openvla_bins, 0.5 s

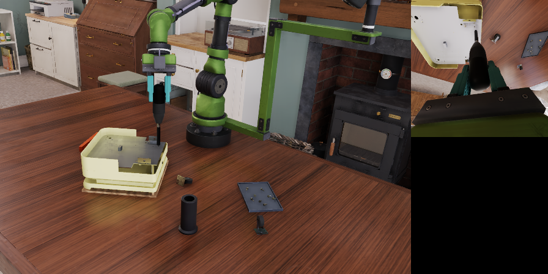R -134 -114 1143, 0 100 6, 99 -1 16, 37. Camera 1362, 5 -92 -40

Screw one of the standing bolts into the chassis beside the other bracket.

128 132 130 128 128 128 73
